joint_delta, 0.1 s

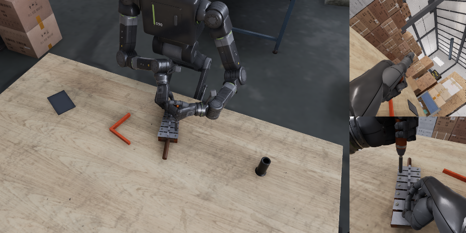R joints 22 3 -62 110 -5 -76 75, 345 155 48, -1 50 -86, 100 3 0, 0, tips 18 40 106, 20 50 107, 7 44 64, -10 42 57, -22 41 52. L joints 6 29 -2 100 124 -50 5, 445 160 213, -8 -99 14, -99 6 -12, 0, tips 68 -94 79, 22 -33 69, 5 -29 60, -12 -27 58, -29 -50 72. Torso joints 282. Base. Camera 1167 517 1083, -58 -25 -77, -40 91 1

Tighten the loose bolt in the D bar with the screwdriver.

R499501499496498503500500t500504498i500497499m500500500r500500500l500500500 L497496501494504496496500t496498500i501498495m500496498r500497497l500500499 B500500500
